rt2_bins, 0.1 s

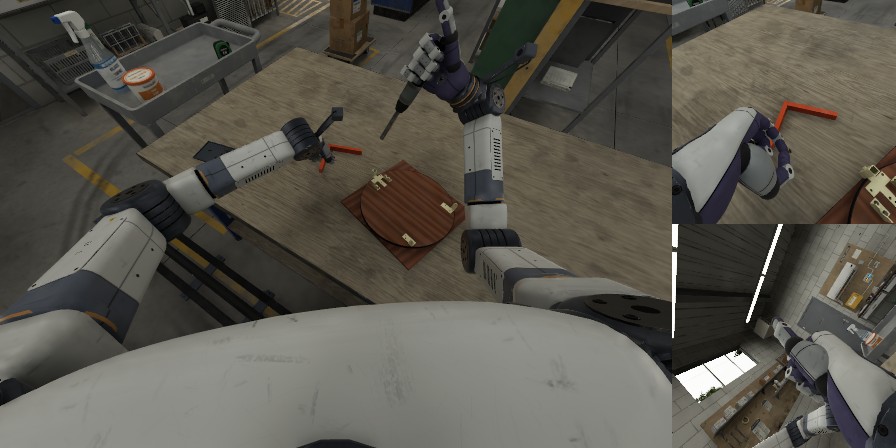R 528 -203 425, -53 76 38, 84 43 33, 0, tips 68 94 80, 22 37 67, 6 32 59, -11 29 56, -27 36 68. L 644 -65 86, 1 -51 -86, -95 -26 14, 0, tips 18 -40 106, 19 -53 108, 7 -45 66, -10 -41 59, -22 -41 53. Base. Camera 116 -8 608, 49 -6 -87, -13 -99 0

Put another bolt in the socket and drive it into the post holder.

0 129 147 128 128 128 128 255 128 128 128 128 128 128 128 128 128 128 128 128 128 128 128 120 135 130 107 131 117 255 128 128 128 128 128 128 128 128 128 128 128 128 128 128 128 128 128 128
